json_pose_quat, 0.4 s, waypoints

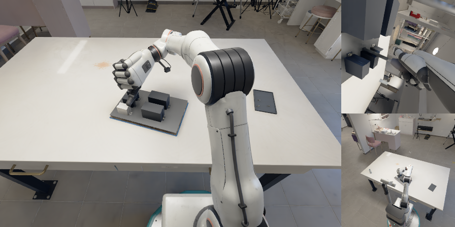R 548 398 156, 5 95 -31, -100 4 -3, 0, tips 92 135 113, 30 45 97, 8 45 81, -16 45 74, -41 59 63. Base. Head 0 50. Camera 18 157 592, 64 0 -77, 0 -100 0
{"arm": {"position": [0.548, 0.398, 0.156], "rotation": [0.433, -0.567, 0.579, 0.395], "gripper": 0.000, "thumb": [0.092, 0.135, 0.113], "index": [0.030, 0.045, 0.097], "middle": [0.008, 0.045, 0.081], "ring": [-0.016, 0.045, 0.074], "little": [-0.041, 0.059, 0.063]}, "base": [0.000, 0.000, 0.000], "head": [0.000, 0.874]}

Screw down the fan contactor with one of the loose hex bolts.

{"arm": {"position": [0.548, 0.398, 0.153], "rotation": [0.436, -0.564, 0.577, 0.398], "thumb": [0.091, 0.136, 0.114], "index": [0.030, 0.046, 0.093], "middle": [0.008, 0.049, 0.081], "ring": [-0.016, 0.048, 0.071], "little": [-0.041, 0.059, 0.064]}}
